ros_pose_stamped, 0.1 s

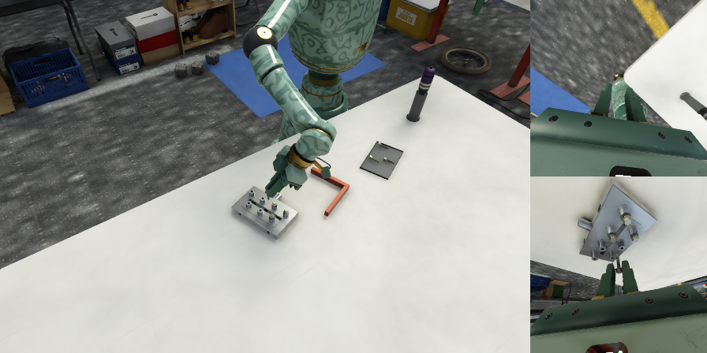R 319 -704 108, -34 -42 -84, 76 -64 2, 13. L 400 361 267, 0 1 -100, 30 -95 -1, 24. Base. Camera 758 -1227 911, -45 51 -74, 75 66 0
right_pose: {position: {x: 0.3186, y: -0.7045, z: 0.1082}, orientation: {x: 0.871, y: 0.403, z: -0.253, w: 0.126}}
right_gripper: {position: 0.0134}
left_pose: {position: {x: 0.3998, y: 0.3608, z: 0.2671}, orientation: {x: -0.989, y: -0.150, z: 0.001, w: 0.003}}
left_gripper: {position: 0.0242}
base: {forward: 0.0000, left: 0.0000, turn_left: 0.000}

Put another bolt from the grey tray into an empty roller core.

right_pose: {position: {x: 0.3140, y: -0.7265, z: 0.0892}, orientation: {x: 0.853, y: 0.414, z: -0.291, w: 0.128}}
right_gripper: {position: 0.0004}
left_pose: {position: {x: 0.3999, y: 0.3608, z: 0.2666}, orientation: {x: -0.989, y: -0.150, z: 0.001, w: 0.002}}
base: {forward: 0.0000, left: 0.0001, turn_left: 0.000}
